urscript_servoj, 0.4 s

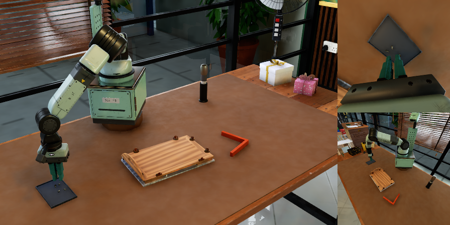R joints 72 67 -43 95 -118 -45 -66, -95 -532 56, 0 0 -100, -98 -18 0, 11. Camera 485 -1601 875, -14 88 -45, 99 15 -2
servoj([1.2563, 1.1688, -0.7427, 1.6654, -2.0510, -0.7813, -1.1484])
rq_move(225)

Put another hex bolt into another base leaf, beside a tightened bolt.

servoj([1.2643, 1.1872, -0.7273, 1.6601, -2.0329, -0.7614, -1.1609])
